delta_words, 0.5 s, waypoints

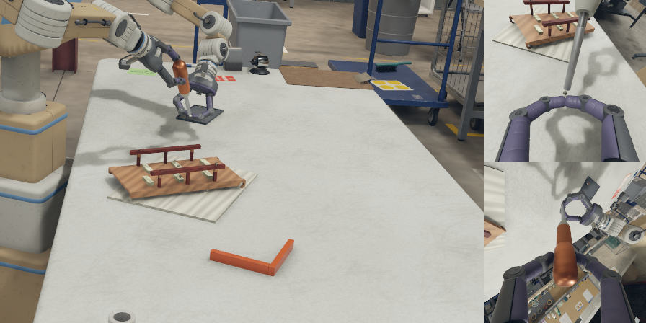R -106 516 1909, 58 53 62, -20 -64 74, 29, tips 0 -24 145, 0 22 146. L -79 675 2032, -20 64 -74, -97 -21 8, 0, tips 0 6 129, 0 -6 130. Base. Camera 739, 3 36 93, 100 -9 0

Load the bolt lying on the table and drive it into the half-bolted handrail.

R up 1 tipaway 0 close 15t500524490i500467485 L up 6 near 4 tipaway 0t500498500i500505496 B500500500
